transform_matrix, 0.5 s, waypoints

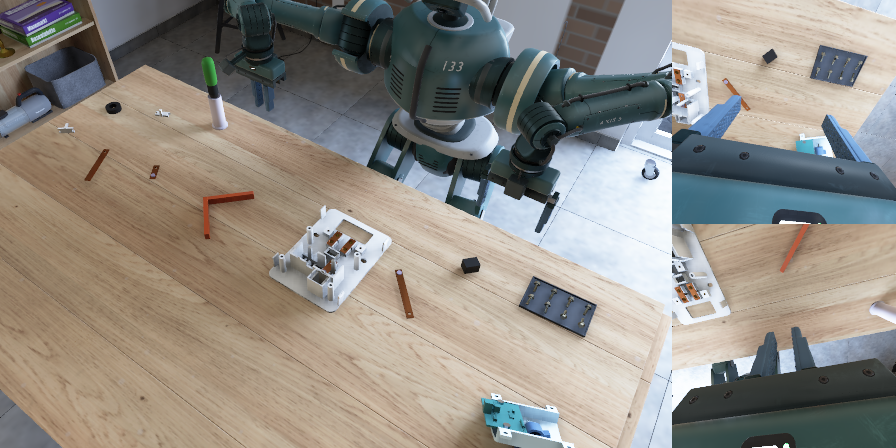R 329 -308 265, 0 0 -100, 0 -100 0, 21. L 329 311 266, 0 0 -100, 0 100 0, 110. Base. Camera 1105 438 1027, -55 -38 -75, -57 82 0
right matrix: 1.000 0.000 -0.003 0.329 0.000 -1.000 0.002 -0.308 -0.003 -0.002 -1.000 0.265; gripper: 0.021
left matrix: -1.000 -0.001 0.001 0.329 -0.001 1.000 -0.001 0.311 -0.001 -0.001 -1.000 0.266; gripper: 0.110
base: 0.000 0.000 0.000

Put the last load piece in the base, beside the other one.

left matrix: -1.000 -0.002 0.000 0.329 -0.002 1.000 0.000 0.311 0.000 0.000 -1.000 0.266
base: 0.001 -0.084 0.002
